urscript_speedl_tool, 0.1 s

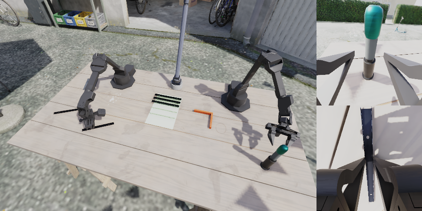R -469 911 661, 0 100 0, -27 0 96, 14. L 594 779 425, -46 25 -85, -88 -1 48, 55. Camera 1683, -2 73 68, 100 3 0

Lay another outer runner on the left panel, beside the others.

speedl(in_tool([-0.002, 0.000, -0.015, -0.03, -0.03, 0.00]), a=5) # right
rq_move(211) # right
speedl(in_tool([0.000, 0.000, 0.000, 0.00, 0.00, 0.00]), a=5) # left
rq_move(41) # left
